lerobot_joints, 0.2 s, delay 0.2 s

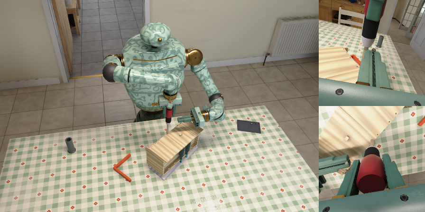R joints 126 8 -102 83 -96 105 37, 479 7 329, 0 -1 -100, 1 -100 1, 36. L joints 34 28 -18 105 -93 82 -82, 468 72 267, 0 -100 -6, -100 0 0, 2. Torso joints 287. Base. Camera 1487 -243 1318, -73 14 -67, 18 98 1
{"right_j1.pos": 126.2, "right_j2.pos": 7.6, "right_j3.pos": -101.8, "right_j4.pos": 82.6, "right_j5.pos": -96.3, "right_j6.pos": 105.4, "right_j7.pos": 37.5, "right_grip.pos": 32, "left_j1.pos": 34.4, "left_j2.pos": 27.6, "left_j3.pos": -17.6, "left_j4.pos": 105.2, "left_j5.pos": -92.7, "left_j6.pos": 82.4, "left_j7.pos": -81.6, "left_grip.pos": 2, "t1.pos": 286.8, "forward.pos": 0.0, "left.pos": 0.0, "turn_left.pos": 0.0}

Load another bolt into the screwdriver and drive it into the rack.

{"right_j1.pos": 125.5, "right_j2.pos": 8.1, "right_j3.pos": -101.5, "right_j4.pos": 83.1, "right_j5.pos": -96.5, "right_j6.pos": 104.3, "right_j7.pos": 38.2, "right_grip.pos": 0, "left_j1.pos": 34.5, "left_j2.pos": 27.6, "left_j3.pos": -17.5, "left_j4.pos": 105.0, "left_j5.pos": -92.6, "left_j6.pos": 82.5, "left_j7.pos": -81.7, "left_grip.pos": 0, "t1.pos": 286.6, "forward.pos": 0.0, "left.pos": -0.1, "turn_left.pos": 0.0}
